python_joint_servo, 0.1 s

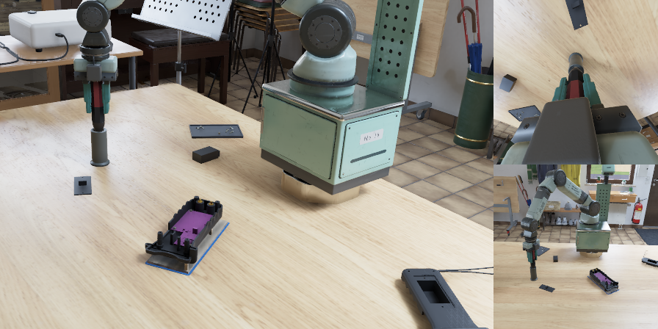R joints 53 49 14 93 -16 41 -87, 385 -395 909, 0 0 -100, 83 -55 0, 30. Camera 1019 914 1405, -59 -70 -40, -78 63 6
arm.servo_j([0.925, 0.847, 0.244, 1.620, -0.283, 0.708, -1.526])
arm.gripper.move(0.030)

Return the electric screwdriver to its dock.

arm.servo_j([0.924, 0.851, 0.243, 1.620, -0.284, 0.704, -1.525])
arm.gripper.move(0.000)
